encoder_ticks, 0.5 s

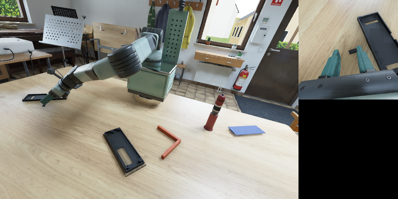R joints -11 96 -62 113 -17 -43 -82, 398 -434 46, 39 -66 -64, -86 -51 0, 40. Camera 804 250 458, -84 -25 -49, -35 93 12
1927,3136,1342,3331,1855,1555,1113,40

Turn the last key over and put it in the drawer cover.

1964,3246,1317,3308,2019,1401,1015,40
